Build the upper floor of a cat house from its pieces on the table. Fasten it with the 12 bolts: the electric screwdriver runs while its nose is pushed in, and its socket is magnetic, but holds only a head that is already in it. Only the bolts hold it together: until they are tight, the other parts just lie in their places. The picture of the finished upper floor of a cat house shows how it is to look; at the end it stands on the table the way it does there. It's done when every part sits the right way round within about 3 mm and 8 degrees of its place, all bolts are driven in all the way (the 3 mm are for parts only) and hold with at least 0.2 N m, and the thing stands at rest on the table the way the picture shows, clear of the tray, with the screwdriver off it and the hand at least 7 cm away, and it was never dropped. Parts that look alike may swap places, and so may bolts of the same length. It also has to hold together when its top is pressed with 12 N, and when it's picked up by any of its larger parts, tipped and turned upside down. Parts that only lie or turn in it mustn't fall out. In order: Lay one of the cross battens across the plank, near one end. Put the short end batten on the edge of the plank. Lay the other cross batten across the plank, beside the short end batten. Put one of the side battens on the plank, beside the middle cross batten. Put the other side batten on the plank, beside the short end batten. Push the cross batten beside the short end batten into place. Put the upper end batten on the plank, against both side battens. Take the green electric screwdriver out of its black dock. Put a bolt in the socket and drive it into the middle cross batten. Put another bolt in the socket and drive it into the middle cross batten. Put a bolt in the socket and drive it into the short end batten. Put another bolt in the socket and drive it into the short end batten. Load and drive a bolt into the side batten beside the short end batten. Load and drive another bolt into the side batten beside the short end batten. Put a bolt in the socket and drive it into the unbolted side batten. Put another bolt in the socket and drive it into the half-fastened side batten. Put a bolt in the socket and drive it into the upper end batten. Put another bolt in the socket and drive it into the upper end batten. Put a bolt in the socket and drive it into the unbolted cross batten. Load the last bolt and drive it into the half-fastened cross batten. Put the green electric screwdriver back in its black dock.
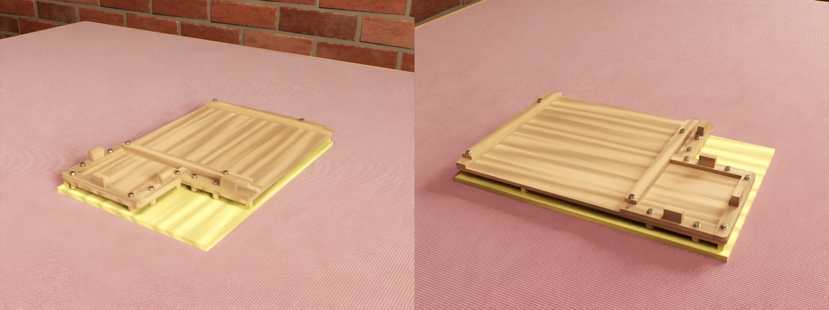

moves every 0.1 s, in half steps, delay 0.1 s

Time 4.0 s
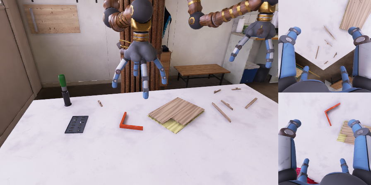C528 R502576416500600500598500519196t500390679i609500679m500609679r391500679e461520511 L647561466500600500402500481195t500610679i610500679m500390679r390500679e594525550

R498498502 L498498502
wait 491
B494500500
B480500500
B465500500
B455500500
B451500500
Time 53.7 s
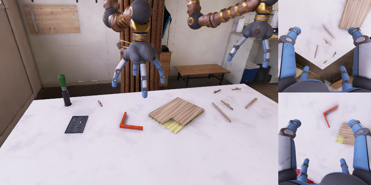C528 R501577422500600501598500519196t500390679i609500679m500609679r391500679e460520520 L646562473500600501402500481195t500610679i610500679m500390679r390500679e593525559

B455500501
B466500501
B482500500
hold
hold
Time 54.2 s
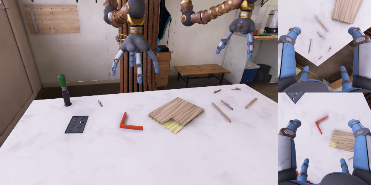C528 R496575446500600499598500520196t500390679i609500679m500609679r391500679e456519539 L641560497500600499402500480195t500610679i610500679m500390679r390500679e589524578

hold
hold
hold
hold
hold
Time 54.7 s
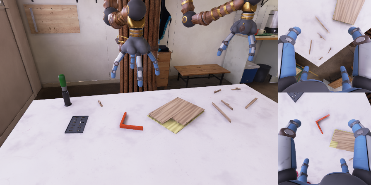C528 R497576443500600500598500519196t500390679i609500679m500609679r391500679e456520539 L642561494500600500402500481195t500610679i610500679m500390679r390500679e589525578

hold
hold
B500500500
hold
R497496508
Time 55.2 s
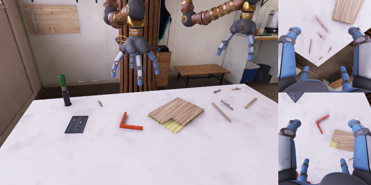C528 R497576443500600500598500520196t500390679i609500679m500609679r391500679e456519539 L642562494500600500402500481195t500610679i610500679m500390679r390500679e589525578

hold
hold
hold
hold
hold
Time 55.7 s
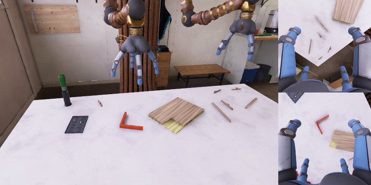C528 R497576444500600500598500519196t500390679i609500679m500609679r391500679e456520540 L642561495500600500402500480195t500610679i610500679m500390679r390500679e589525579

hold
hold
hold
hold
hold
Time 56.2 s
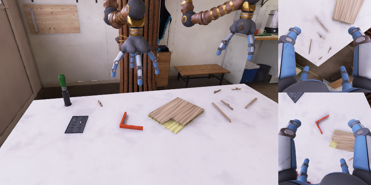C528 R497576444500600500598500519196t500390679i609500679m500609679r391500679e456520540 L642561495500600500402500481195t500610679i610500679m500390679r390500679e589525579

L498498502
hold
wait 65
Li503500499r497500499
Li514500494r486500494
Li519500491r481500491
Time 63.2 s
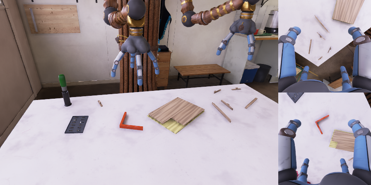C528 R497576444500600500598500519196t500390679i609500679m500609679r391500679e456520540 L642561495500600500402500481195t500610679i612500678m500390679r388500678e589525579

Li523500487r477500487
Li517500489r483500489
Li515500490r485500489
Li510500492r490500492
Li507500494r493500495
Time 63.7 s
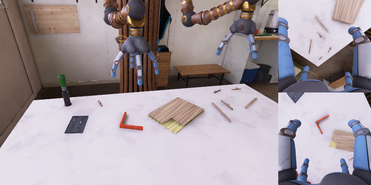C528 R497576444500600500598500519196t500390679i609500679m500609679r391500679e456520540 L642561495500600500402500481195t500610679i639500663m500390679r362500663e589525579

Lr496500497
hold
hold
Li505500496r498500498
hold
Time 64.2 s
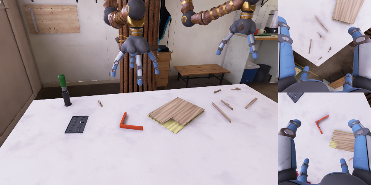C528 R497576444500600500598500519196t500390679i609500679m500609679r391500679e456520540 L642561495500600500402500481195t500610679i642500661m500390679r357500660e589525579

hold
Li501500499
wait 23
Lt500494500m500506500r498500498
Lt500489500m500511500
Lt500488500m500512500
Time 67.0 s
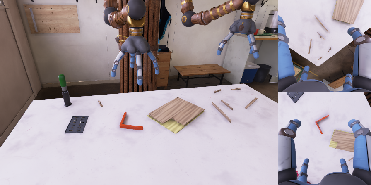C528 R497576444500600500598500519196t500390679i609500679m500609679r391500679e456520540 L642561495500600500402500481195t500608679i646500658m500392679r357500660e589525579

Lt500491500m500511500r497500497
Lt500494500m500511500
Lt500495500m500511500
Lt500495500m500511500
Lt500493500m500511500
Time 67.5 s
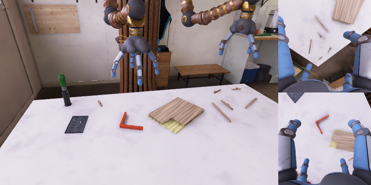C528 R497576444500600500598500519196t500390679i609500679m500609679r391500679e456520540 L642561495500600500402500481159t500592679i646500658m500413679r358500661e589525579

Lt500492500m500511500
Lt500492500m500512500
Lt500492500m500512500
Lt500492500m500512500
Lt500492500m500512500
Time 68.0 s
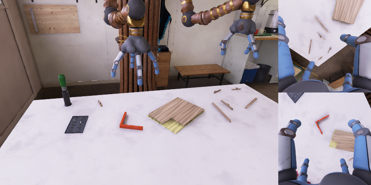C528 R497576444500600500598500519196t500390679i609500679m500609679r391500679e456520540 L642561495500600500402500481129t500579679i646500658m500430679r358500661e589525579

Lt500492500m500512500
Lt500492500m500512500
Lt500489500m500512500
Lt500488500m500513498
Lt500488500m500513493
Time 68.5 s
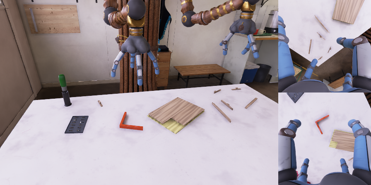C528 R497576444500600500598500519196t500390679i609500679m500609679r391500679e456520540 L642561495500600500402500481101t500567679i646500658m500447679r358500661e589525579

Lt500487499m500512489
Lt500487500m500511487
Lt500487495m500511490
Lt500488491m500511495
Lt500489487m500510498
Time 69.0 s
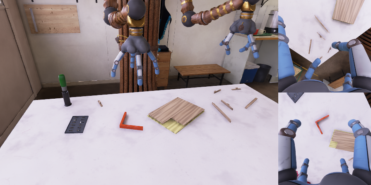C528 R497576444500600500598500519196t500390679i609500679m500609679r391500679e456520540 L642561495500600500402500481056t500544676i646500658m500468664r358500661e589525579

Lt500489489m500505500
Lt500490493m500504500
Lt500493497
Lt500495499m500502500
Lt500496500
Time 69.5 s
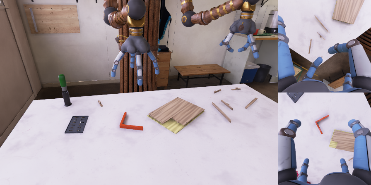C528 R497576444500600500598500519196t500390679i609500679m500609679r391500679e456520540 L642561495500600500402500481032t500528663i646500658m500476663r358500661e589525579

Lt500496500
Lt500503500m500503499
Lt500501498i497500503m500507496r499500499
Lt500498500i500500499m500499500r495500496
Li500500499m500498501
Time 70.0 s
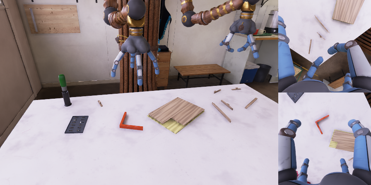C528 R497576444500600500598500519196t500390679i609500679m500609679r391500679e456520540 L642561495500600500402500481028t500527662i646500658m500480662r358500661e589525579

Lt500497501i502500498
hold
Lr498500498
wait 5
R500496500
R506492495498500498500
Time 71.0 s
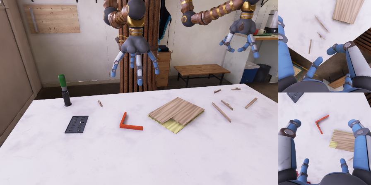C528 R497576444500600500598500519196t500390679i609500679m500609679r391500679e456520540 L642561495500600500402500481025t500523663i646500657m500478663r356500659e589525579

R511488493496500498500
R517484490494500499500e496490484
R521480486492500497500
R524478483492502497500e496488478
R532474482492502497500
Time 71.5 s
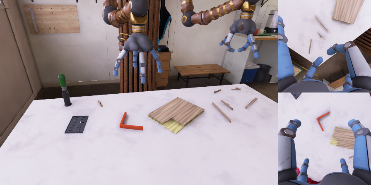C528 R501573441501600496598499519196t500390679i609500679m500609679r391500679e456518538 L642561495500600500402500481025t500523663i646500657m500478663r356500659e589525579

R534470480489500495500e495484472
R540468479489500495500e491482471
R540466479489502495500e491482471
R542466481489500493500e491480471
R544466483487500491500e489478471
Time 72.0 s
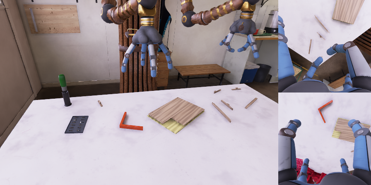C528 R512565434504599486598498518196t500390679i609500679m500609679r391500679e454515531 L642561495500600500402500481025t500523663i646500657m500478663r356500659e589525579

R547466487487500491500e487478469
R547466491489500493500e486476467
R545468493489500493500e484474464
R546468495491500491500e480470462
R542470497493500491500e477466460
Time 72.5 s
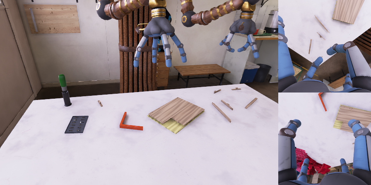C528 R526556430510596475598495518196t500390679i609500679m500609679r391500679e450509524 L642561495500600500402500481025t500523663i646500657m500478663r356500659e589525579

R538468498493500491500e475460456
R534466500495500491500e471454453
R524464501499500490500e468448451
R514466502501500492500e469444453
R504468502503498494500e469440453
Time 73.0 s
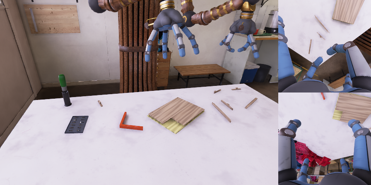C528 R537547429517594469598488518196t500390679i609500679m500609679r391500679e442498512 L642561495500600500402500481025t500523663i646500657m500478663r356500659e589525579

R492468501e467438455
R482466502506498499500e465438458
R474466503508498501500e465436460
R466466504508498501500e464434464
R458464505508498503500e464434470
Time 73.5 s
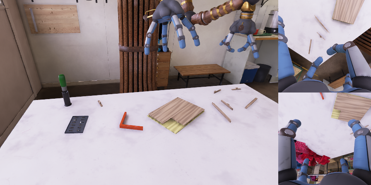C528 R535539429518594473597486518196t500390679i609500679m500609679r391500679e432482501 L642561495500600500402500481025t500523663i646500657m500478663r356500659e589525579

R453464507511498505500e467434474
R449466508511496505500e467434475
R447466508511496507500e467436477
R445466510511496507500e472438481
R447466512511496509500e472438485
